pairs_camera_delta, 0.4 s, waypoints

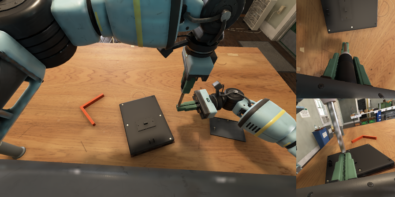R 127 36 503, -99 16 -1, -13 -80 59, 2. L 118 -43 392, 0 59 81, 5 -81 59, 31. Base. Head 3 54. Camera 557, 0 -59 -81

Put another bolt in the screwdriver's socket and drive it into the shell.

R: position x=+0 y=-1 z=-2 rotation rx=+0.0 ry=-0.3 rz=+0.2 grip=+2 | L: position x=-1 y=+4 z=+6 grip=-30 | base forward=+0 left=+0 turn_left=+0.0
